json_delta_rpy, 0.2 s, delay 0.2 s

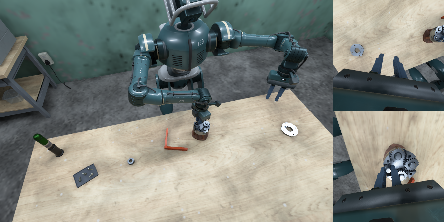R 386 -4 95, 0 -1 -100, 97 22 0, 15. L 444 327 266, 21 -15 -97, -57 -82 0, 29. Base. Camera 875 -250 907, -59 8 -80, 21 98 -5

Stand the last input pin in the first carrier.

{"right": {"grip": 0.00}}
